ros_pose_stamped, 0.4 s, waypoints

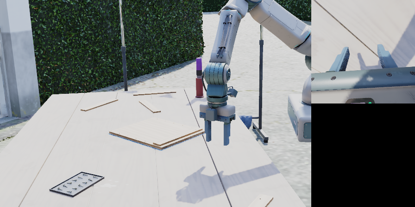R 440 308 83, 0 -1 -100, -87 49 -1, 58. Base. Camera 373 1703 574, 18 -95 -25, -98 -18 -4
pose: {position: {x: 0.4397, y: 0.3076, z: 0.0829}, orientation: {x: -0.504, y: 0.864, z: -0.003, w: 0.000}}
gripper: {position: 0.0579}
base: {forward: 0.0000, left: 0.0000, turn_left: 0.000}

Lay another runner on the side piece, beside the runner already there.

pose: {position: {x: 0.3715, y: 0.4587, z: 0.0892}, orientation: {x: -0.526, y: 0.851, z: -0.001, w: 0.000}}
